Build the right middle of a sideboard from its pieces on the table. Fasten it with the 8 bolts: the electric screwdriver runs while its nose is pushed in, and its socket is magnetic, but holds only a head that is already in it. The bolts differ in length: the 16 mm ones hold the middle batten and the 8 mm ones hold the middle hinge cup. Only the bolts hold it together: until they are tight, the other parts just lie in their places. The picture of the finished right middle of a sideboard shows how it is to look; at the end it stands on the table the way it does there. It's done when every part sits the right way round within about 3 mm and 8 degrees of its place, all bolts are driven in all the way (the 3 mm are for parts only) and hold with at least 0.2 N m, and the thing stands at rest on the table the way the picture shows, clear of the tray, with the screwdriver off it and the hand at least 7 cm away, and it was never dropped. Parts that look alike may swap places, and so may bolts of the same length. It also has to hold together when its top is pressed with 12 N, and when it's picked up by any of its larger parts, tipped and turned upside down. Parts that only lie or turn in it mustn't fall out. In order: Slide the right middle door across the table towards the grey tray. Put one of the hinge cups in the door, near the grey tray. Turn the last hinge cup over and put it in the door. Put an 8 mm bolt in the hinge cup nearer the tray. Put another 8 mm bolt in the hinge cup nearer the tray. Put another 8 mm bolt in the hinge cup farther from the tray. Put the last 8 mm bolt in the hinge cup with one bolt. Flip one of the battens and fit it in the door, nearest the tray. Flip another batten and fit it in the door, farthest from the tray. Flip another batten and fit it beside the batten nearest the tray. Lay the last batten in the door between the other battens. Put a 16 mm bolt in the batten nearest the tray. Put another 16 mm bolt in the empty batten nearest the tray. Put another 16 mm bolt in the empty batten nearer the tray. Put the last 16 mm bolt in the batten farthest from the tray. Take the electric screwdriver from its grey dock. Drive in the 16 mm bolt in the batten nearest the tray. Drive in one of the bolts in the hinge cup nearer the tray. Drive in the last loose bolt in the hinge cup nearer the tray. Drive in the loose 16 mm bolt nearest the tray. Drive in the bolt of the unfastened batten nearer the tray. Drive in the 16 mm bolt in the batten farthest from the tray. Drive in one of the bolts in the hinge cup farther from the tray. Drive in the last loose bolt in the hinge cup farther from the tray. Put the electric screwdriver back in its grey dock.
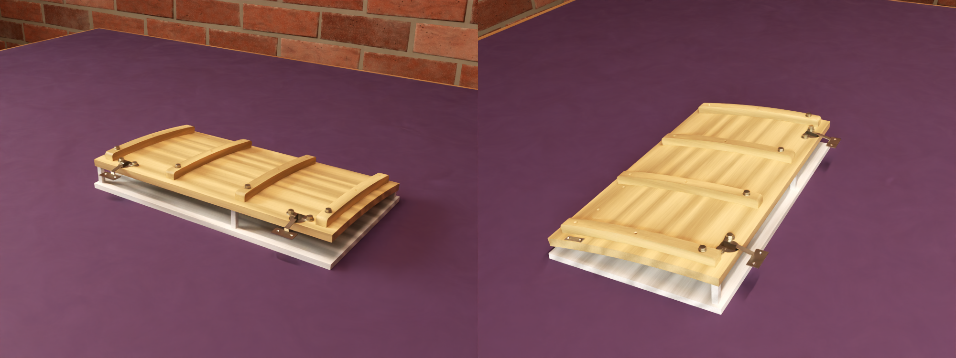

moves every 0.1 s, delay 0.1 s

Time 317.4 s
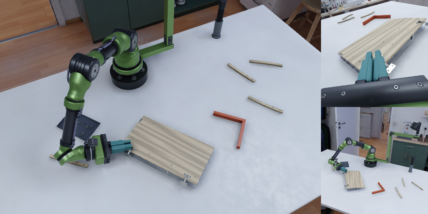C554 R469728374593522529529502404006e438657403

R500501501
R501501501
hold
R501501500
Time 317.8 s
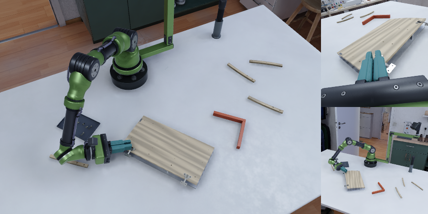C554 R469728374593523528528501404006e439656403

hold
hold
hold
hold
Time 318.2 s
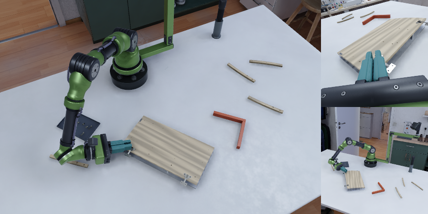C554 R469728374593523528529501404006e439656403

hold
hold
R500501500500500500514
R500501500500500500505
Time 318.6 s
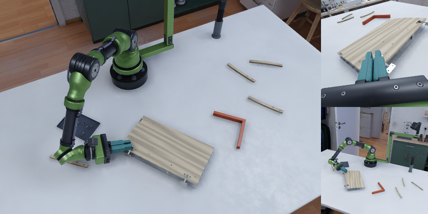C554 R469728374593522528529501404006e438656403

hold
hold
hold
hold
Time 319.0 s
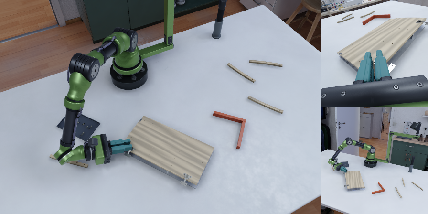C554 R469729374593522528529501404011e438657403

hold
R501497500
R501494500500500500515
R500493500
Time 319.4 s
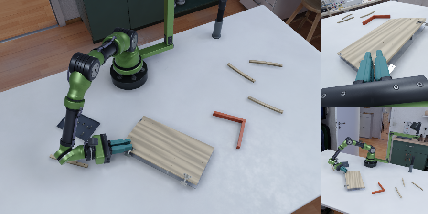C554 R470727374593523528529501404011e439656403

R499493500
R500495500
hold
hold
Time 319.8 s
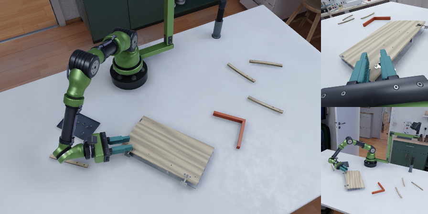C554 R469725374593523528529501404026e439654404

hold
hold
hold
hold
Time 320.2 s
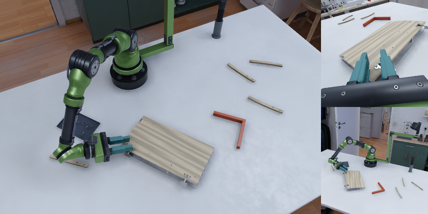C554 R470725374593523528529501404026e439654404

hold
hold
Re478500508
hold
hold
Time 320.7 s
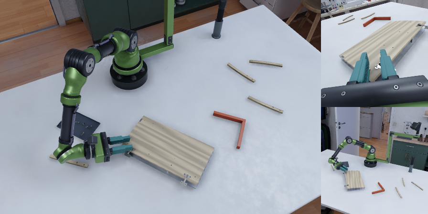C554 R469725374593522528528501404026e433654406

R500500500
hold
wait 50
R499499501499500503500
R497498502498501508500
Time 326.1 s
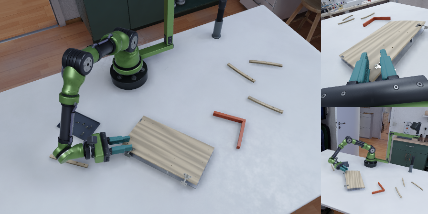C554 R469725374593525528529501404026e434653406

R492497503497503514500
R487496505496505520500
R482496507495510525500
R479497508496516529500
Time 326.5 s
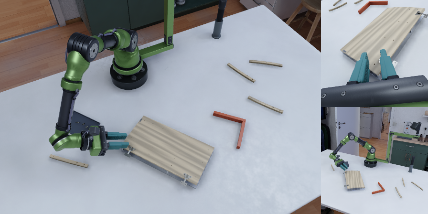C554 R464724376584552518519503402026e442638413

R477499508498521529500
R477501507500525527504
R478502507503527527500
R478503507505527526500
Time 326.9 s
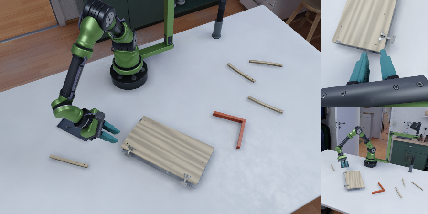C554 R454724380556583492480504402026e456622429

R478503508508527525500
R478503510511528525505
R478502511513528523500
R479502512515527522497
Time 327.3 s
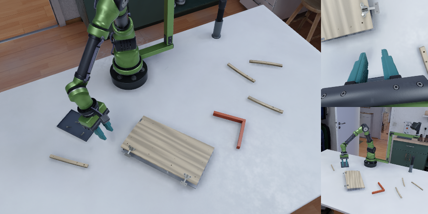C554 R444725384518598491440503420031e466617438

R480503514518527520500
R480502515519528518507
R481502516521528516500
R483502516522529513500
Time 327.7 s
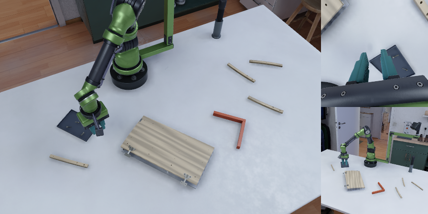C554 R436726391492598519412502453028e479624430

R484503516520530509500
R484503516518531505500
R485504516515532502500
R485505515511534500505
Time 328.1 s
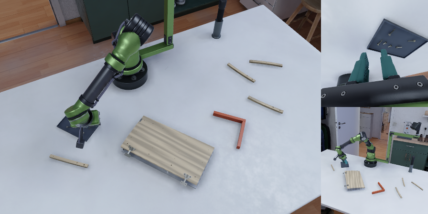C554 R429727398500588548400501500028e479636414

R485507514506536500500
R486509513502536500497
R487510511500532500500
R488510508500526500500
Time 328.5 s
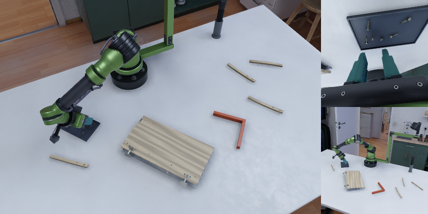C554 R423731404527585546414500551033e468643407

R490508505500518500507
R494507503500511500500
R498504501499506500500
hold
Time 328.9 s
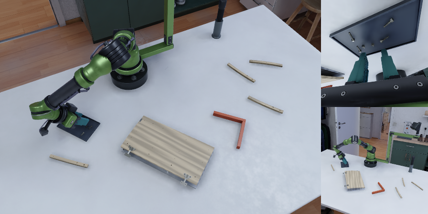C554 R420734405536585539426500567030e463646405

R500500500
hold
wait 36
R500500500500500500504
R499497500500499501500
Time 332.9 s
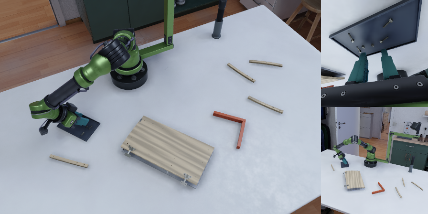C554 R420734405536585539426500567030e463646405

R499493500498499502515
R498487499495498504500
R496481497492496506527
R494478495489493508500
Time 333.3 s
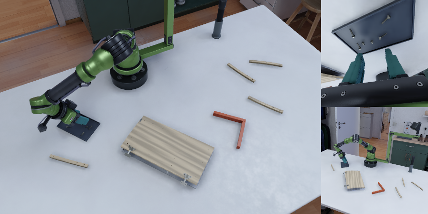C554 R419728405529590534424500564059e467640409

R494477494487492510519
R494480494485492511500
R493485494484492511514
R494490494486493509500
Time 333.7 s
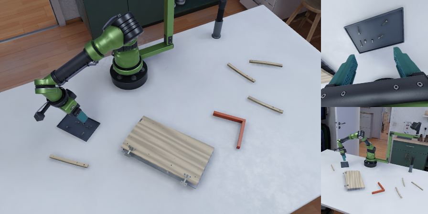C554 R416720402510598515416501554089e475629420

R495494495488494508503e507484522
R497497496491496506500
R498500498494497503500
hold
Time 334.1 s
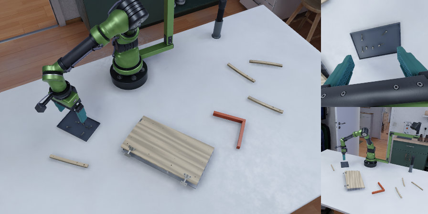C554 R414718401501600501412500548092e477624428

hold
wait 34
R500500500500500500496
R501499500502501499500
R502499502505502498484
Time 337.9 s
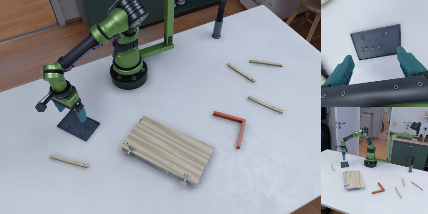C554 R414718401501600502412500548090e477625427

R503502504508503496500
R505506504511505493483
R506512505514507491500
R506517506516507490481
